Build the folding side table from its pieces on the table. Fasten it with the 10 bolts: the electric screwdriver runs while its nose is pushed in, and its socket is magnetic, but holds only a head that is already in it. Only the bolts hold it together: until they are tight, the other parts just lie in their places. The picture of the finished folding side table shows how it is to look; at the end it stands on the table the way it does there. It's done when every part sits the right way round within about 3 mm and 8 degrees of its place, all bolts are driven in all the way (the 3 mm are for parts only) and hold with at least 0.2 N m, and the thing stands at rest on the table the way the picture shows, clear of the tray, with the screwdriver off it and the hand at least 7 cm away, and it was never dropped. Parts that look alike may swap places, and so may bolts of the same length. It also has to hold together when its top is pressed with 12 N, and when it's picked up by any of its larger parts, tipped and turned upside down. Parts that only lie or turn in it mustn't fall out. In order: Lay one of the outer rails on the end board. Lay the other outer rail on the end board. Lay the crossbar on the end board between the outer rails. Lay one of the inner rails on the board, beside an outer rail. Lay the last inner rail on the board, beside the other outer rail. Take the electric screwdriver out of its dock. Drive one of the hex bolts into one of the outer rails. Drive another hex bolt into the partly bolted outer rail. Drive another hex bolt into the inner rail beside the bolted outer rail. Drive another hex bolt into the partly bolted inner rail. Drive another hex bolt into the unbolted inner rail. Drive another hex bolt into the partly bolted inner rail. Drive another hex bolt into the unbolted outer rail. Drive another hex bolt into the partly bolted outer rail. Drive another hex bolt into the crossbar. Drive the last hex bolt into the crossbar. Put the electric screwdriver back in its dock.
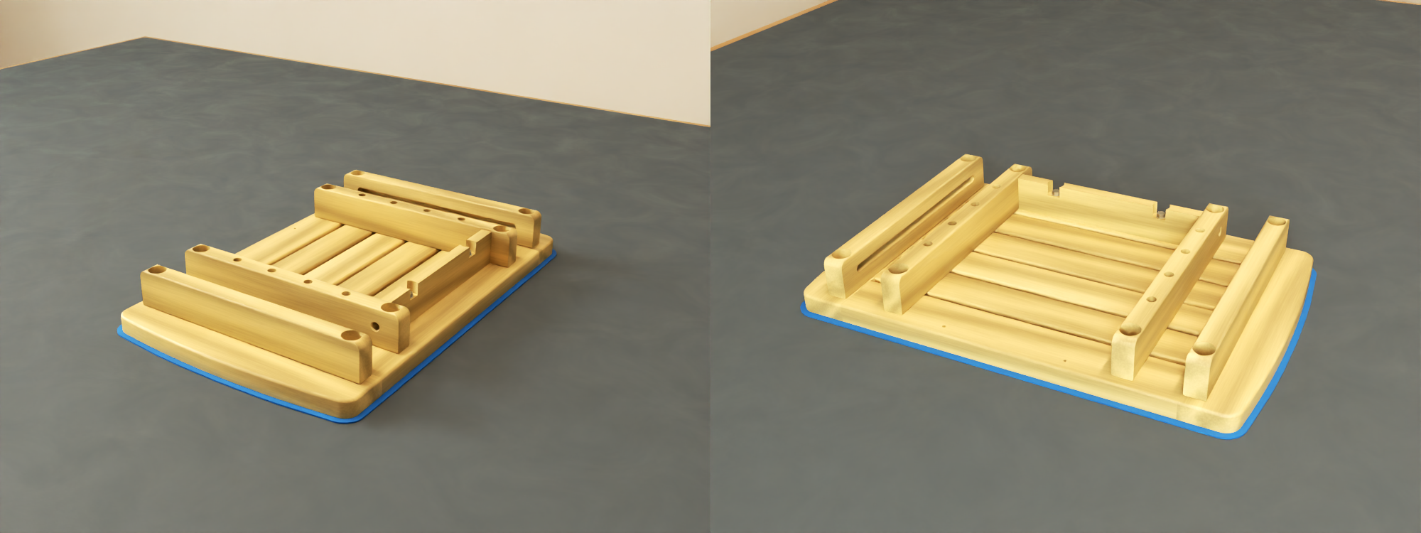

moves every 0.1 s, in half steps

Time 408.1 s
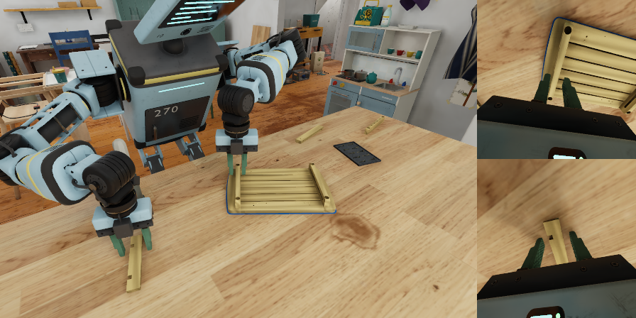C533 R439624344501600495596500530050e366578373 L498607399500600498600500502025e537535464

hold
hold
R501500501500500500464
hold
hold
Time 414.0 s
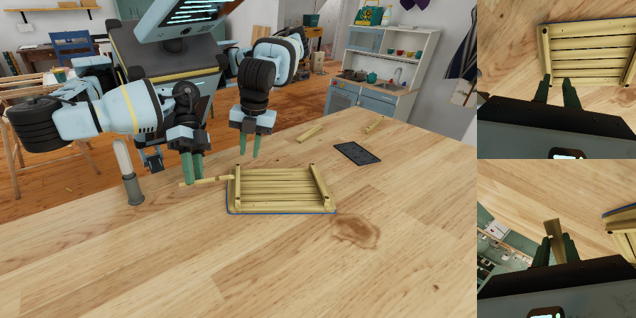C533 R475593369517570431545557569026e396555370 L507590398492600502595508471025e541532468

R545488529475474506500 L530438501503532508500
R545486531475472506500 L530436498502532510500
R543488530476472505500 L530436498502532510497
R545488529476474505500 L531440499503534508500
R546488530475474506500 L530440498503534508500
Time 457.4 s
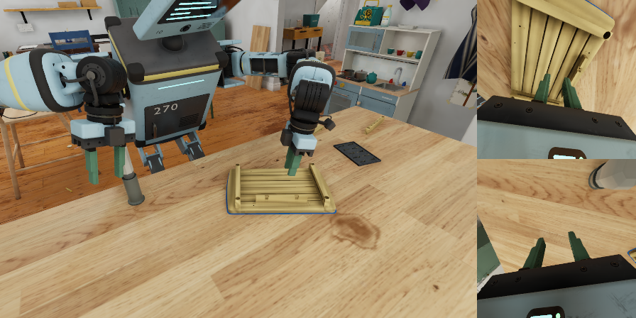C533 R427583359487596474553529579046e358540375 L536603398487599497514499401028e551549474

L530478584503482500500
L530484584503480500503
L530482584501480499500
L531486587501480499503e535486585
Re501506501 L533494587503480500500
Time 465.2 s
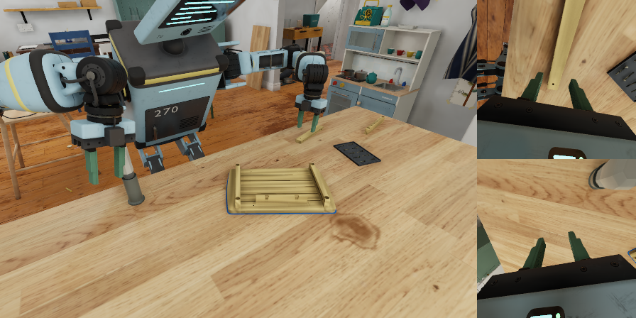C533 R427583359486596474553529579046e358541376 L566614483495600494573499431052e561560563

L500510500
L500520500501500501500
L500528503
L500532503
L499534501
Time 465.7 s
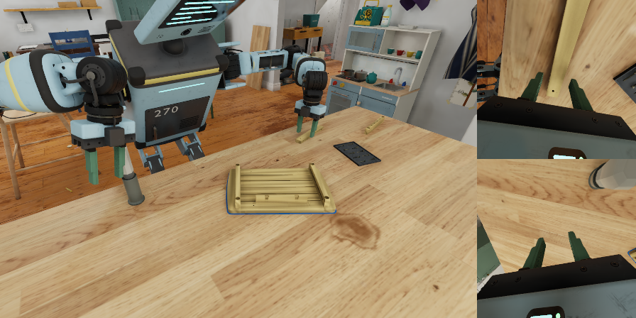C533 R427583359486596474553529579046e358541375 L566621484495600495573501431052e561560563

L500528500
L501518499
L500508500
hold
L500500500
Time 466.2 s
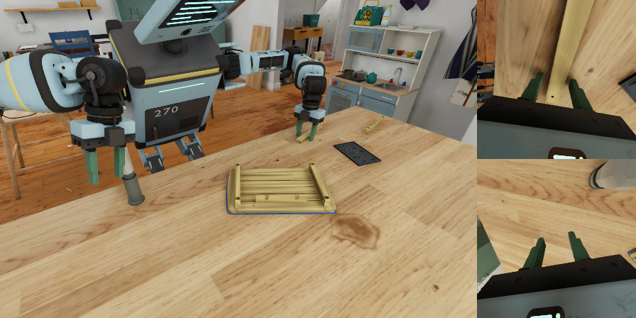C533 R427583359486596474553529579046e358541376 L566625484495600495573500431052e561561563

L500500500500500500464
hold
L500500500
hold
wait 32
R504500504501502499500 L500494500
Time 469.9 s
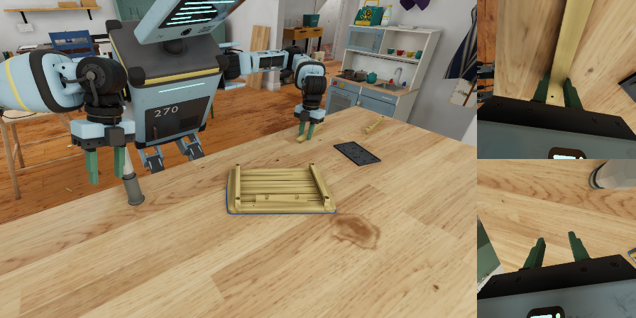C533 R427583359486596474553529579046e358541376 L566625484495600495573500431027e561561563

R512498511501504496500 L500484500
R522496523503508491503 L499466499
R535494539504514487500e517488497 L497446497501498501500
R548494551508518483497 L485438486504494507500
R557492562509520479500 L462442464507488515500
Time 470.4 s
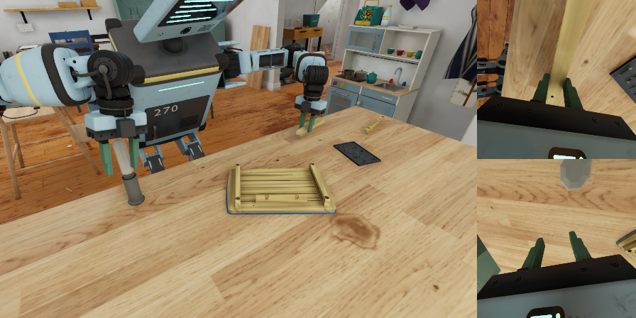C533 R435582368494597478564521574048e362539375 L565614482493600496574503433027e561558561

R561492566509524476494e528488496 L443452446509482522500
R564490566511524474500 L435464435509478525500
R567488566511524474500 L435472432511476527500e522474424
R570488566511524474500 L433472431511476527500
R572488566511524474497 L430470431509476528500
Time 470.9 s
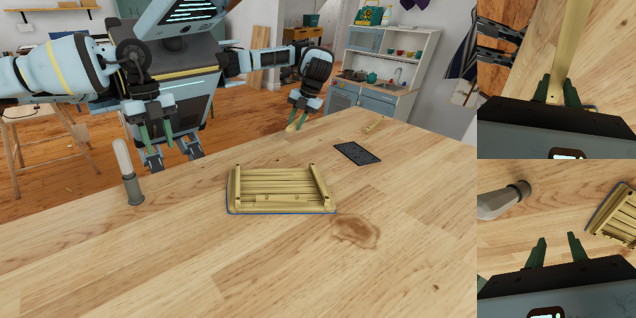C533 R453579386513598487581497558042e372535374 L548603465470595502583527451027e568552541

R571488567511524474507 L429470433509476528500e508484430
R570486566509524473500 L430468431508476527500
R568486568511526474500e547482506 L432468427508476527500
R570488569511526474497 L432470427509476528500e498490432
R570486566511524474507 L433470431511476527500
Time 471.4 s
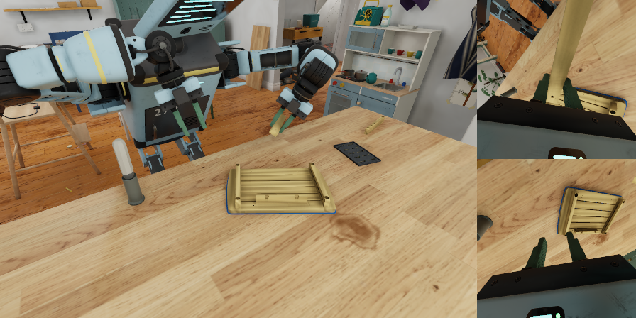C533 R472576405534594491589471536038e386531374 L528595446446584501581552474027e569549522

R568484565511524474500 L433466431509476525500
R567486563509524473500e558480514 L433468431508476527500
R564488561509522476500 L436468431509476528500
R555490552508520480500 L437468429509476528500
R542492540505516483500 L439470431509478525500
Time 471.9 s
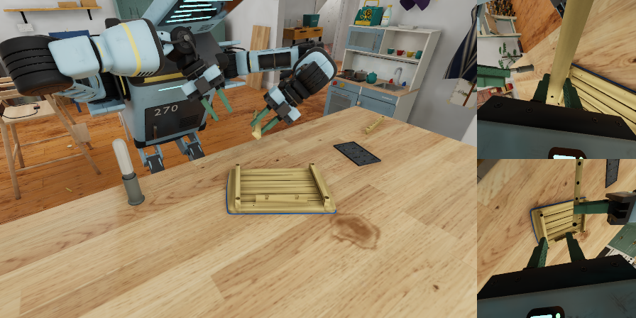C533 R490572422552585490585450513036e402527378 L510586426427568494568573497027e567548505

R529492528504510487503 L445472439506480522500
R517496517504506493500e514492508 L458480454505484518500
R507500507501502496495 L472486468505488513500e492498479
R501500501 L484492482502492507500
L493496493
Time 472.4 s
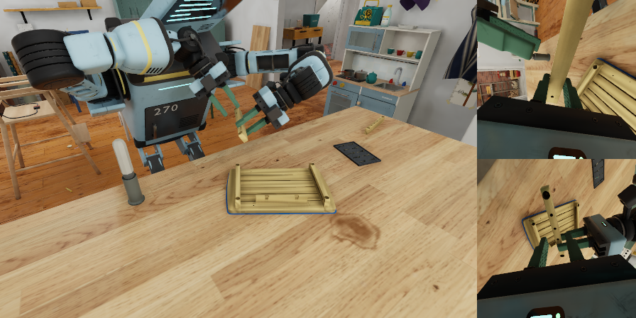C533 R494571426557581489582444508034e406525380 L500581415419557486556582509027e564549497

hold
hold
L500500500
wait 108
R500502500
R503508497500502500500
R508516497
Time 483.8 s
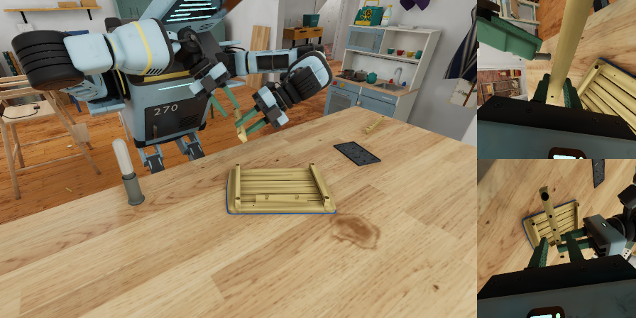C533 R494572426557582488582444507034e407525380 L500581414419557486556582509027e564549497

R514524497
R517530497
R520532497
R518528498499500499500
R514522497
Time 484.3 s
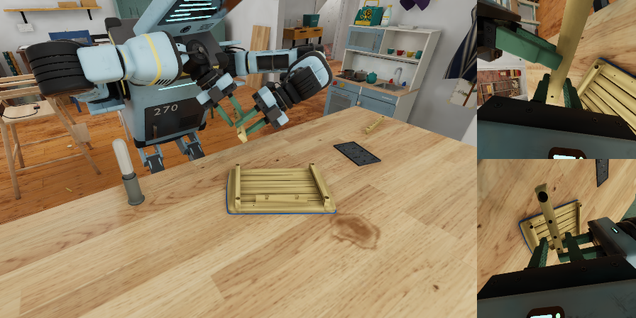C533 R499579425557581488582444507034e411530380 L500581414419557486556582509027e564549497

R510514498
hold
hold
R499498499500500500466
hold
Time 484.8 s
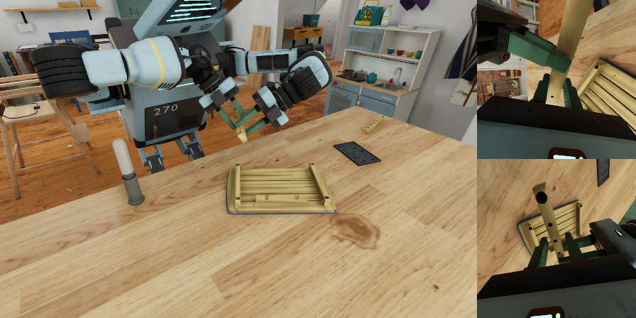C533 R500581425557581488582443507031e412531380 L500581414419557486556582509027e564549497

R500500500
hold
hold
hold
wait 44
L500500500500500500520
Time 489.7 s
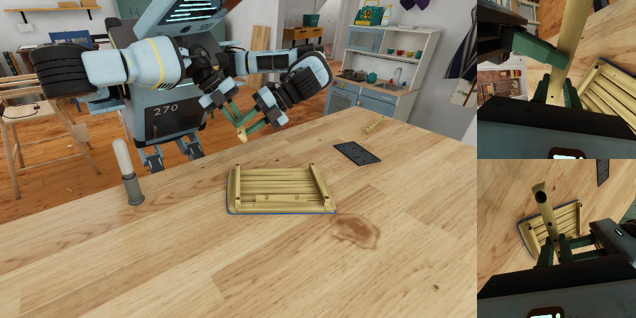C533 R500581425557581488582443507013e412531380 L500581414419557486556582509027e564549497

hold
hold
hold
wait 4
L503498500
L511492503
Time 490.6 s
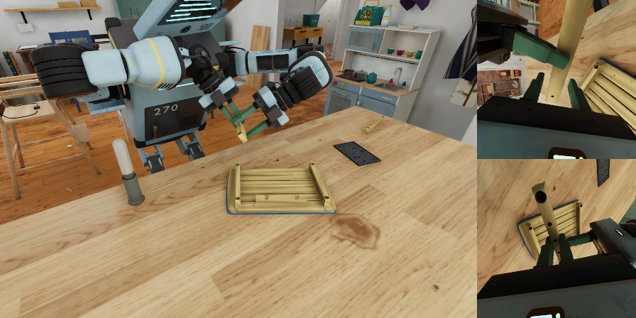C533 R500581425557581488582443507013e412531380 L500580415419557486556582509047e564549497

R501502499 L523484502
R501508493500502506500 L538474503
R504516484499502513500 L554470510
R508528474498502520500 L567476522501494499500
R510540463498504526500 L576490531503490497500
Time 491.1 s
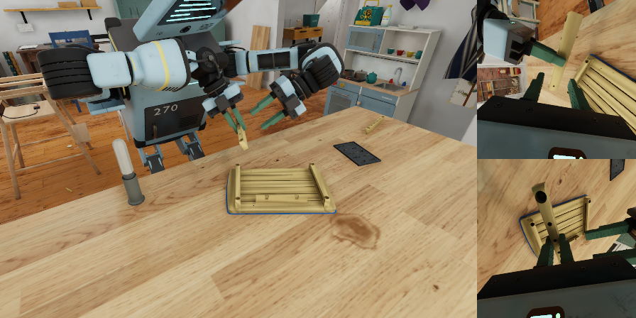C533 R502586420547587486588453506013e415532381 L514574418420558484556582511047e566548502

R512548456495504531500e533508512 L576508539503486494500
R513552449495504534500 L572520543504484493500
R511554447495506537500 L572522546504484493500
R511558447495506537500 L571524548504484493500e507502565
R514560447494504536500 L568524548504482493500
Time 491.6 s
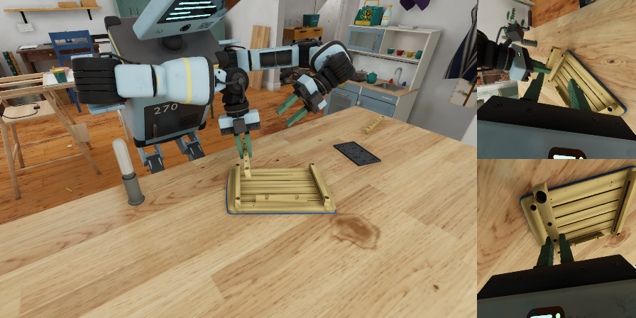C533 R505601406515597481599486503013e426536385 L534579431427563474559578523047e569549520

R513560452495504531500 L566524549504482493500
R510556469498504523500 L569526549504484493500
R509544484497502511500 L572522546504484493500
R507538496 L570522545504484493500
R504534501 L569524543504484493500
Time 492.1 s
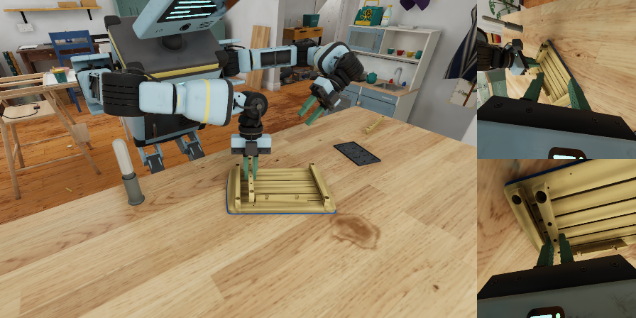C533 R508615400500598479600501501013e436545390 L554586444436569465559573535047e569552536

R503526500 L569524543504482490500
R503516500 L569524543503482491500
L568524545504484493500
L563522544504484493500
L558518538503486494500
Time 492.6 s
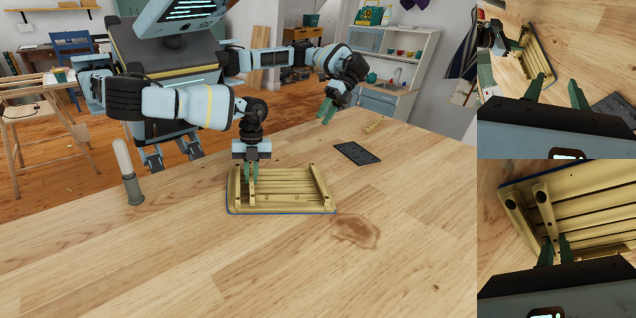C533 R508618400500598479600500501013e436547390 L572592456448574458557567547047e567554547

L548516531503488494500
L533512523503492497500
L519508515501494499500
L509504505
hold
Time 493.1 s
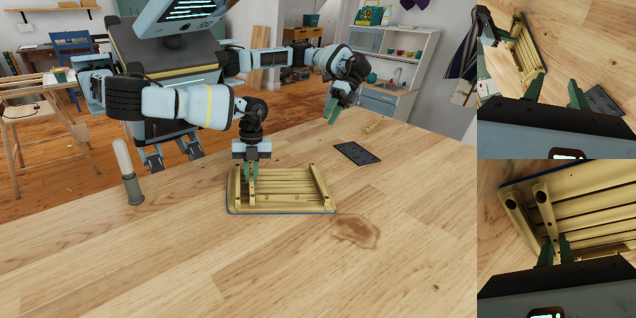C533 R508618400500598479600500501013e436547390 L579595460452576456556566551047e565555551

hold
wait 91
R503502500
R506506500
hold
R503506500
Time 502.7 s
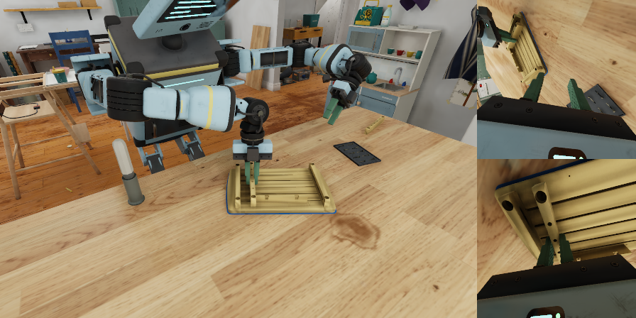C533 R509618400500598479600500501013e437548390 L579595460452576456556565551047e566555551

R501506499
R499508499
R499508499
R500508500
R499510499
